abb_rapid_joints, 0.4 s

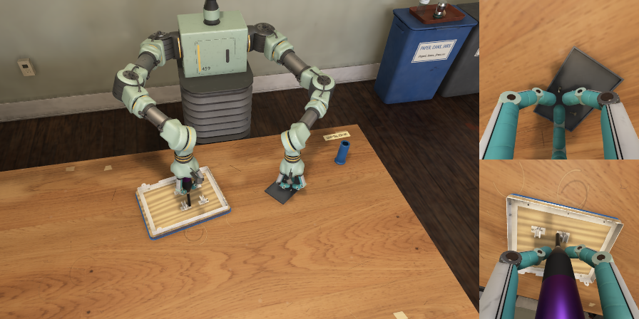R joints 102 24 -113 68 -103 93 -73, 618 -192 133, 2 -3 -100, -8 -100 3, 24, tips 0 -22 144, 17 9 144, -17 9 144. L joints 81 30 -93 75 -131 96 -66, 604 215 28, 8 7 -99, 11 -99 -6, 12, tips 0 14 133, 12 -7 132, -12 -7 133. Torso joints 301. Base. Camera 1464 -190 1165, -67 15 -73, 20 98 2
T_ROB_R: MoveAbsJ [101.7,23.9,-113.1,67.9,-102.5,92.6,-72.6], vmax, fine, tool0;
T_ROB_R: g_MoveTo 23.7;
T_ROB_R: Set_thumb [0.0,-21.6,144.4];
T_ROB_R: Set_index [16.8,8.6,144.4];
T_ROB_R: Set_middle [-17.0,8.6,144.3];
T_ROB_L: MoveAbsJ [81.0,30.2,-92.8,75.3,-131.2,96.1,-65.9], vmax, fine, tool0;
T_ROB_L: g_MoveTo 12.0;
T_ROB_L: Set_thumb [0.0,14.2,132.8];
T_ROB_L: Set_index [12.1,-7.2,132.4];
T_ROB_L: Set_middle [-12.0,-6.8,132.9];
Set_torso [301.2];
Set_base [0.0,0.0,0.0];

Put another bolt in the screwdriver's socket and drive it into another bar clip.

T_ROB_R: MoveAbsJ [101.0,23.6,-113.3,67.2,-102.5,92.5,-72.8], vmax, fine, tool0;
T_ROB_R: g_MoveTo 9.0;
T_ROB_R: Set_thumb [2.0,3.4,129.4];
T_ROB_R: Set_index [-14.3,-13.3,116.4];
T_ROB_R: Set_middle [4.9,-4.4,130.3];
T_ROB_L: MoveAbsJ [81.0,30.2,-92.8,75.1,-131.2,96.0,-66.0], vmax, fine, tool0;
T_ROB_L: g_MoveTo 11.6;
T_ROB_L: Set_index [11.6,-6.7,132.5];
T_ROB_L: Set_middle [-12.4,-6.5,132.9];
Set_base [0.0,-0.1,0.0];
